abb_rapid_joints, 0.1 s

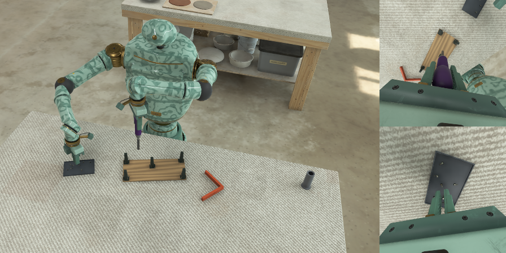R joints 81 42 -79 79 107 -101 104, 576 -284 45, 0 0 -100, 60 80 0, 8. L joints 117 10 -86 77 -119 124 -30, 522 16 309, 0 -1 -100, -82 -57 0, 35. Torso joints 256. Base. Camera 1794 445 1441, -76 -12 -65, -21 98 7
T_ROB_R: MoveAbsJ [80.7,42.0,-78.9,78.5,107.2,-101.3,104.2], vmax, fine, tool0;
T_ROB_R: g_MoveTo 8.4;
T_ROB_L: MoveAbsJ [117.0,10.5,-86.0,77.1,-119.4,123.6,-29.9], vmax, fine, tool0;
T_ROB_L: g_MoveTo 35.0;
Set_torso [255.7];
Set_base [0.0,0.0,0.0];

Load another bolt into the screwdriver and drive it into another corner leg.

T_ROB_R: MoveAbsJ [78.7,41.4,-78.8,77.2,104.9,-98.9,102.6], vmax, fine, tool0;
T_ROB_R: g_MoveTo 18.4;
T_ROB_L: MoveAbsJ [117.1,10.5,-86.0,77.1,-119.4,123.7,-29.9], vmax, fine, tool0;
T_ROB_L: g_MoveTo 25.0;
